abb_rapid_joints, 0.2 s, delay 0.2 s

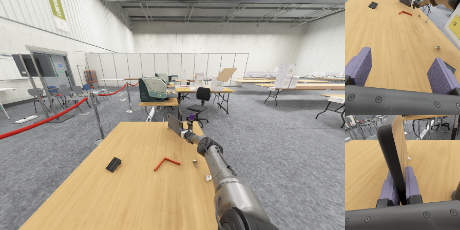R joints 22 85 -78 29 -76 -30 32, 255 -1031 861, 60 -80 -4, -80 -61 1, 13. L joints 6 56 11 115 141 -79 124, 380 318 979, 0 -100 -9, -100 0 7, 94. Torso joints 196. Base. Head -80 22. Camera 175 -91 1384, 16 -92 -37, -99 -17 0
T_ROB_R: MoveAbsJ [21.8,85.1,-77.8,28.6,-75.9,-30.5,31.6], vmax, fine, tool0;
T_ROB_R: g_MoveTo 12.8;
T_ROB_L: MoveAbsJ [6.1,55.6,11.3,114.7,140.8,-78.6,124.2], vmax, fine, tool0;
T_ROB_L: g_MoveTo 94.0;
Set_torso [196.3];
Set_base [0.0,0.0,0.0];
Set_head [-80.2,21.8];

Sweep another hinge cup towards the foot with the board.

T_ROB_R: MoveAbsJ [24.1,84.7,-78.2,28.6,-87.8,-34.1,39.9], vmax, fine, tool0;
T_ROB_R: g_MoveTo 0.3;
T_ROB_L: MoveAbsJ [6.1,55.6,11.3,114.6,140.8,-78.6,124.2], vmax, fine, tool0;
Set_base [-0.1,0.0,0.0];
Set_head [-80.2,21.9];
